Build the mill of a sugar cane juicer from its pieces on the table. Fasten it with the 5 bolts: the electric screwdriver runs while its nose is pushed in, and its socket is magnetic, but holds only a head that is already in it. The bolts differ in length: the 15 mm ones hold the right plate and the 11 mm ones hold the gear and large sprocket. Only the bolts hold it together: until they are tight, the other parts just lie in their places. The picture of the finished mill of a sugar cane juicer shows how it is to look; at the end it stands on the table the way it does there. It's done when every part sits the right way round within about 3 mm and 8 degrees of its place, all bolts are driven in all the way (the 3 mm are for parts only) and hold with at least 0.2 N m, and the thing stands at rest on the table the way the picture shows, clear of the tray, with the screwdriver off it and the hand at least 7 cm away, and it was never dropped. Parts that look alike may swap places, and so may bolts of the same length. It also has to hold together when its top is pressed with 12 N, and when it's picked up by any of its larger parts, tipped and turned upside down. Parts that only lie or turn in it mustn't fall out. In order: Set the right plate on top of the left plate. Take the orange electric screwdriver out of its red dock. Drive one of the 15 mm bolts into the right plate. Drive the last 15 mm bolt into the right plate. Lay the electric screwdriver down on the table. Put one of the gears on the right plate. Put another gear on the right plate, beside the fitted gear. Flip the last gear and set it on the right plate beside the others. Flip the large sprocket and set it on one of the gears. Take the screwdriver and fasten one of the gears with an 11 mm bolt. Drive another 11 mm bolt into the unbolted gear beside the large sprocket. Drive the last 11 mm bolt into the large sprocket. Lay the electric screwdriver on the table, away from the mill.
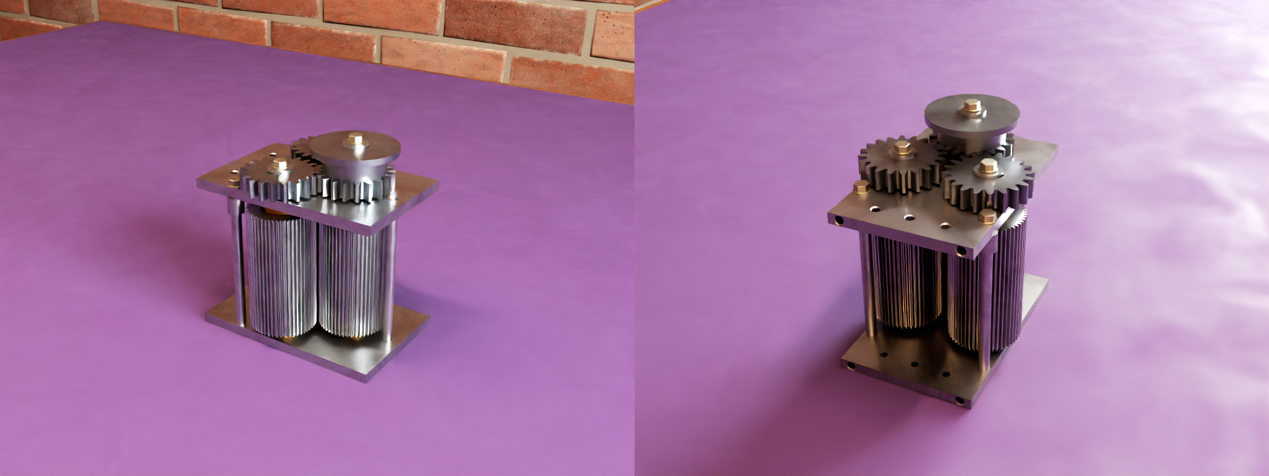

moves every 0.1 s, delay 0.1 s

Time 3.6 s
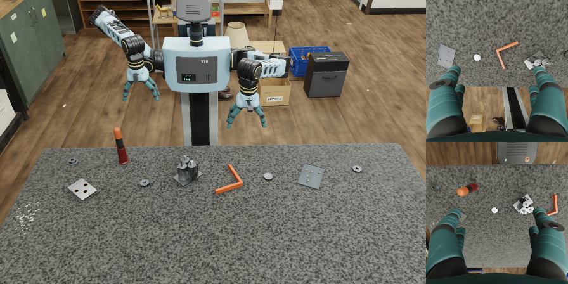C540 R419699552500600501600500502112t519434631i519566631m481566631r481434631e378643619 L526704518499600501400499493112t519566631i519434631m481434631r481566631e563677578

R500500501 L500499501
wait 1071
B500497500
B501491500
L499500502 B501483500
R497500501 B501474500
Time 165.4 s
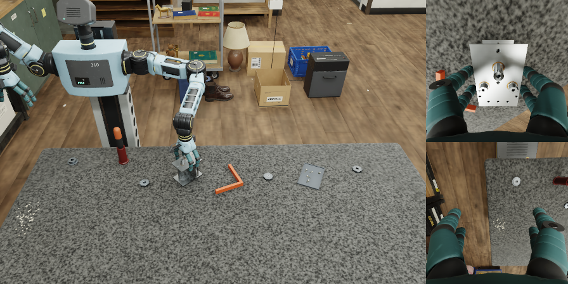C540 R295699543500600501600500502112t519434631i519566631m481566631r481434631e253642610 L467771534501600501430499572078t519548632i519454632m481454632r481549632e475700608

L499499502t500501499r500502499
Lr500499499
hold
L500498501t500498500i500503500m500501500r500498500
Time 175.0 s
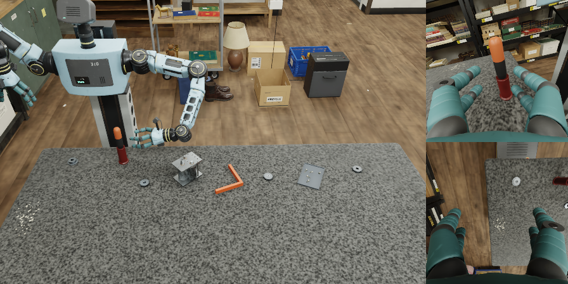C540 R295699543500600501600500502112t519434631i519566631m481566631r481434631e253641610 L406758558401513504506511599052t519534631i519466631m481466631r481534631e477705616

L480504509514495511500
L473503507509497508500
L469502503505498504500e497506489
L472500501
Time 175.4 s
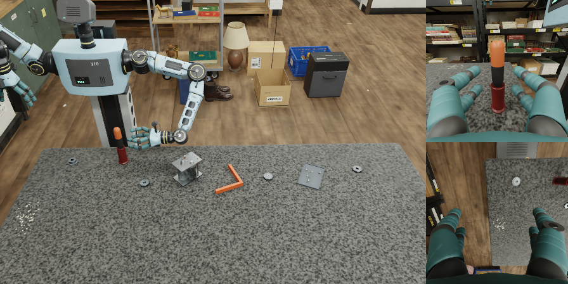C540 R295698543500600501600500502112t519434631i519566631m481566631r481434631e253641610 L400759560400502500500497600052t519534631i519466631m481466631r481534631e476707615

L480499500
L489499500500500500500
hold
hold
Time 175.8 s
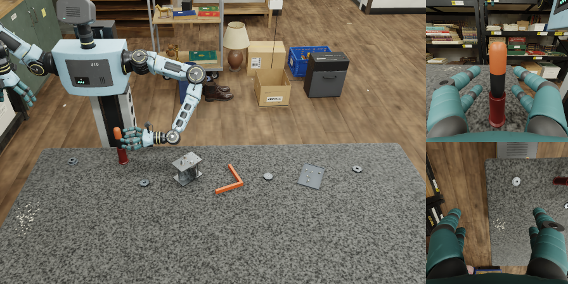C540 R294699543500600501600500502112t519434631i519566631m481566631r481434631e253641610 L392759560400500499499495600052t519534631i519466631m481466631r481534631e475708612

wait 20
L499499502
L498499502
L496499502
L493500502
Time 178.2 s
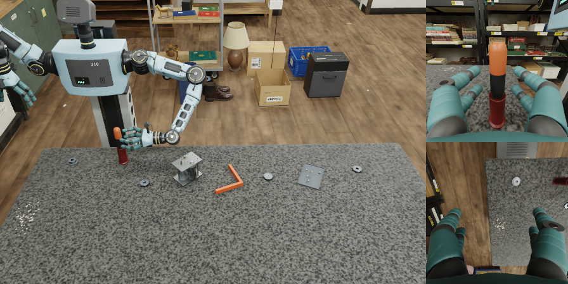C540 R295699543500600501600500502112t519434631i519566631m481566631r481434631e253641610 L392759560400500499499495600052t519534631i519466631m481466631r481534631e475708612

L490500502
L489500503
L490500503
L492500502
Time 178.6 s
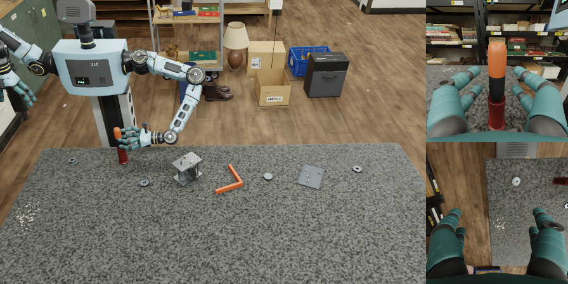C540 R294699543500600501600500502112t519434631i519566631m481566631r481434631e253641610 L389759560400500499499495600052t519534631i519466631m481466631r481534631e475709612

L494500501
hold
hold
hold
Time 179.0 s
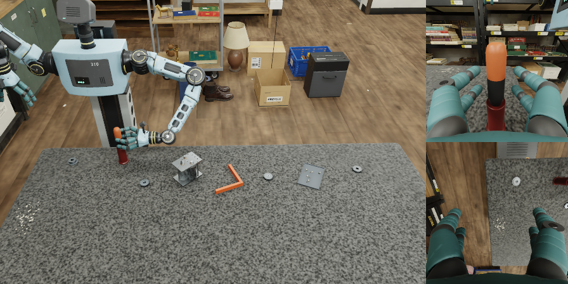C540 R294699543500600501600500502112t519434631i519566631m481566631r481434631e253641610 L387759560400500499499495600052t519534631i519466631m481466631r481534631e475709611

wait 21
L499499501
L499499500
L498499499
L499499499
L499499500
hold
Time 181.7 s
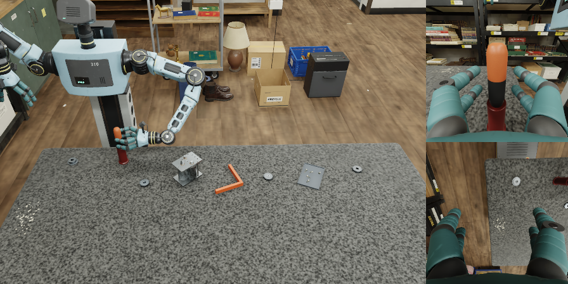C540 R294699543500600501600500502112t519434631i519566631m481566631r481434631e253641610 L387759560400500499499495600052t519534631i519466631m481466631r481534631e475709611

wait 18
Lt500498500i500502500m500502500r500498500
Lt500495500i500505500m500505500r500495500
Lr500495500
Lt500495500i500505500m500505500r500495500
Lt500495500i500505500m500505500r500495500
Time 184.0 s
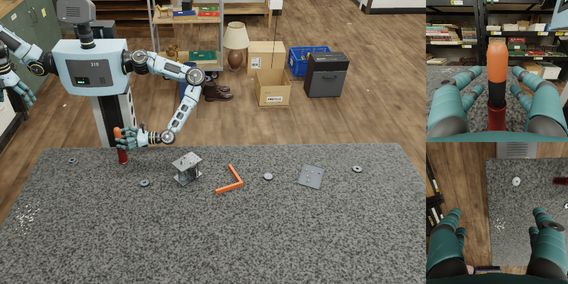C540 R294699543500600501600500502112t519434631i519566631m481566631r481434631e253641610 L387759560400500499499495600045t519530631i519469631m481469631r481531631e475709611

Lt500495500i500505500m500505500r500495500
Lt500495500i500505500m500505500r500495500
Lt500495500i500505500m500505500r500495500
Lt500495500i500505500m500505500r500495500
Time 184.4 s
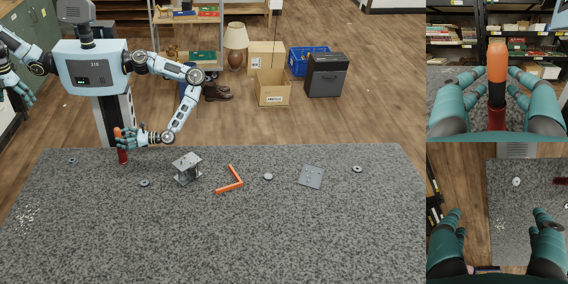C540 R294699543500600501600500502112t519434631i519566631m481566631r481434631e253641610 L387759560400500499499495600033t519524631i519475631m481475631r481525631e475709611

Lt500495500i500505500m500505500r500495500
Lt500498499i500502499m500502499r500498499
Lt500489496i500517494m500517494r500483494
Lt500480491i500530486m500530486r500470486
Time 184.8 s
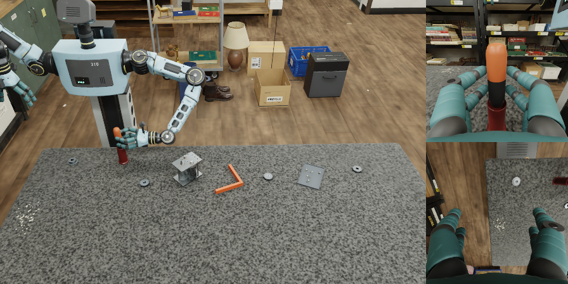C540 R294699543500600501600500502112t519434631i519566631m481566631r481434631e253641610 L387759560400500499499495600029t519521632i519477631m481477632r481522632e475709611

Lt500475488i500537480m500537480r500463480
Lt500476489
hold
hold
hold
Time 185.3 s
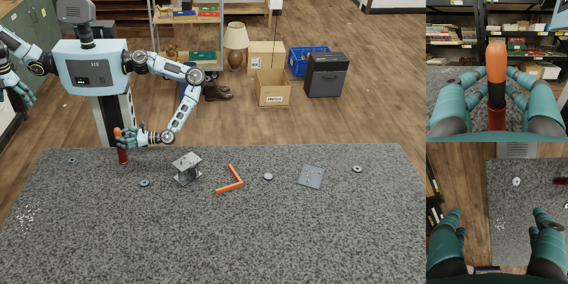C540 R294699543500600501600500502112t519434631i519566631m481566631r481434631e253641610 L387759560400500499499495600025t519519630i519479630m481479631r481520631e475709611

hold
hold
hold
hold
hold
hold
hold
hold
hold
hold
hold
hold
hold
Lt500477490
hold
hold
hold
Lm500536480
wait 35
L500498501
L500495501
L500490501
L500480501
L500470500
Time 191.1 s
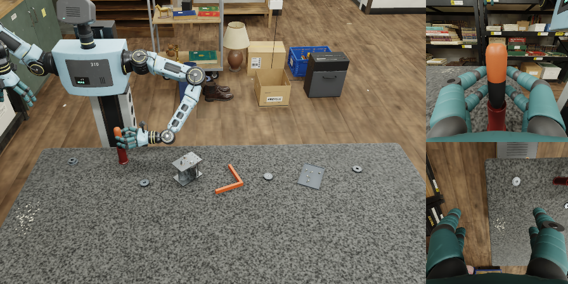C540 R295699543500600501600500502112t519434631i519566631m481566631r481434631e253641610 L387758560400500499499495600025t519520630i519479630m481479631r481520631e475709611

L499458501
L499450501t500478491
L498441501
L498442500498501500500
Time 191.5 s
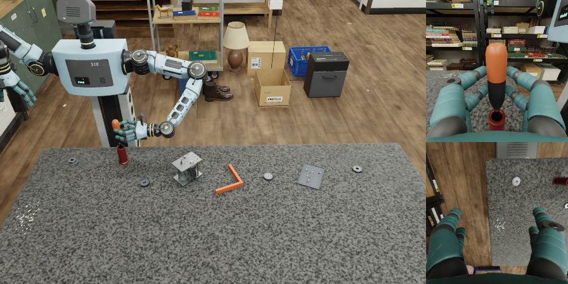C540 R295699543500600501600500502112t519434631i519566631m481566631r481434631e253641610 L387746560400501499499495600025t519520630i519479630m481479631r481520631e477704616

L498456499492503500500t500477490
L499474497485506499500r500464480
L499490496481508499500
L500498496479508499500
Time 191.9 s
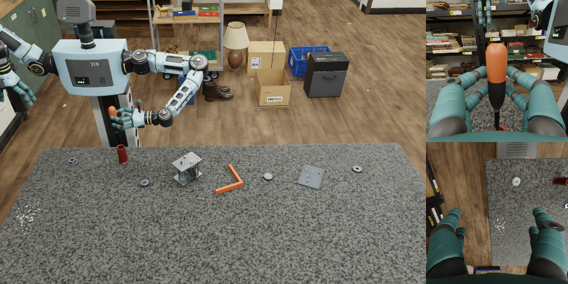C540 R294698543500600501600500502112t519434631i519566631m481566631r481434631e253641610 L387730559400502502502502600025t519520630i519479630m481480630r481520631e478700621

L500503497479509499500
L501505497478509498500
L501507497478509498500
L500509496478509498500
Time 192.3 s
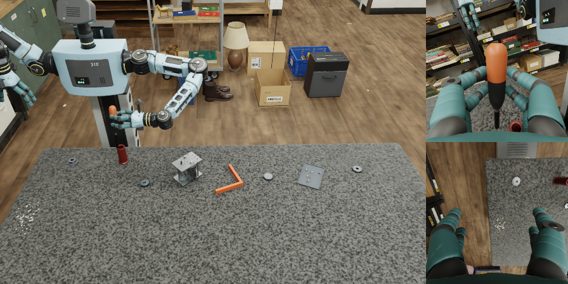C540 R295699543500600501600500502112t519434631i519566631m481566631r481434631e253641610 L387731558401505511512526596025t519520630i519479630m481480630r481520631e477701616

L500510496479509498500
L500510496479510498500
L500509497479510499500
L500509497479510499500e494502483
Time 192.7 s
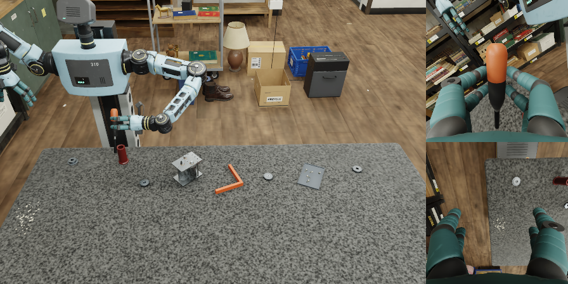C540 R295699543500600501600500502112t519434631i519566631m481566631r481434631e253641610 L387734556403512520523549584025t519520630i519479630m481480630r481520631e476703610

L501510496479510499500
L501510496479511499500
L501511497479511500500
L501510497480511500500
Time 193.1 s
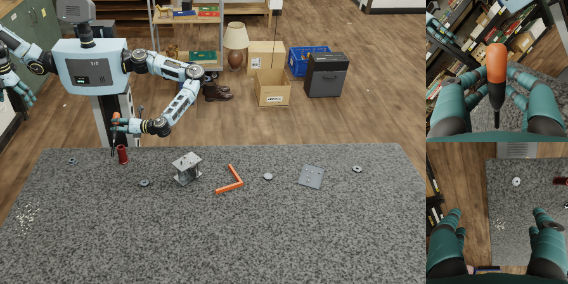C540 R294699543500600501600500502112t519434631i519566631m481566631r481434631e253640610 L388738555406518528533568566025t519520630i519479630m481480630r481520631e474704605

L502511497480511500500
L502511496480512500500
L502512496480512500500
L502513495480513500500
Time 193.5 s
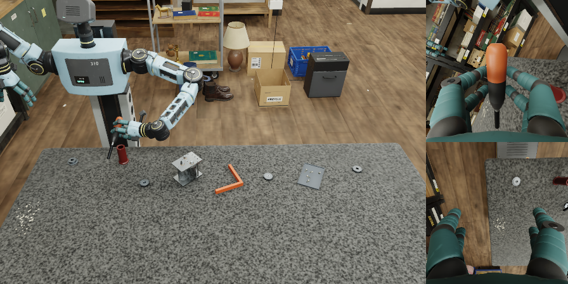C540 R294699543500600501600500502112t519434631i519566631m481566631r481434631e253641610 L389742553410526536540581543025t519520630i519479630m481480630r481520631e472706600

L503513495480513501500
L503513495480513501500
L503513495481513501500
L504513495481514501500r500464479
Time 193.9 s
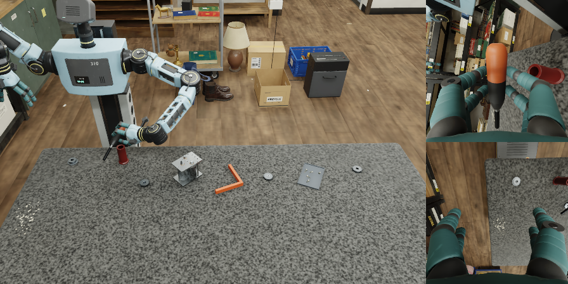C540 R294699543500600501600500502112t519434631i519566631m481566631r481434631e253641610 L390747551416534542544588517025t519520630i519479630m481480630r481520631e469708596

L505513494481514501500e492501485
L505514494482514501500
L506514494482515501500
L506514494482515502500
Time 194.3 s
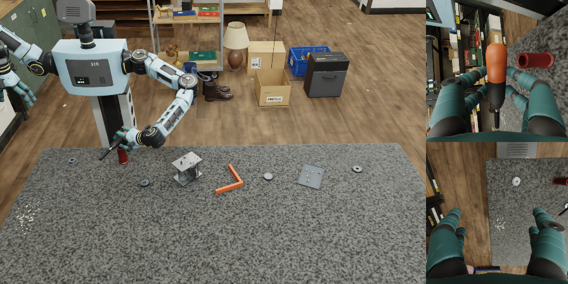C540 R295699543500600501600500502112t519434631i519566631m481566631r481434631e253642610 L391752549423542547543590490025t519520630i519479630m481480630r481520631e466709591

L506514494483516502500
L505515494483516502500i500535481
L506515494484516502500
L506515494484517502500
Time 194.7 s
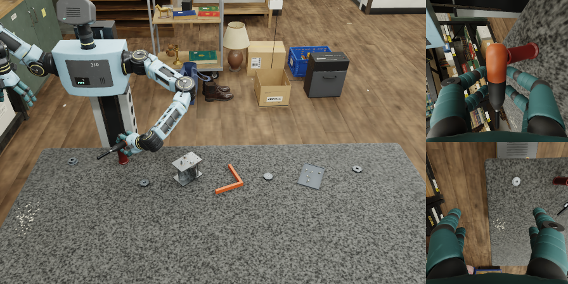C540 R295698543500600501600500502112t519434631i519566631m481566631r481434631e253642610 L394757547431551551537586465025t519520630i519479630m481480630r481520631e463710587

L507515494484517502500
L507515494485518502500
L508515495486518502500
L508514496486519502500
